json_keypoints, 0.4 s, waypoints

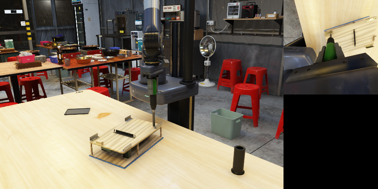R 251 229 1004, 0 1 -100, 95 32 0, 30. Base. Camera 979 1100 1332, -58 -76 -29, -79 61 -3
{"arm": {"points": [251.4, 227.7, 1124.2, 227.5, 221.3, 1004.2, 274.6, 237.2, 1004.3]}, "base": [0.0, 0.0, 0.000]}

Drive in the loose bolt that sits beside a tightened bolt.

{"arm": {"points": [256.8, 239.5, 1131.5, 247.0, 237.9, 1011.5, 265.9, 244.3, 1011.6]}, "base": [0.0, 0.1, 0.000]}
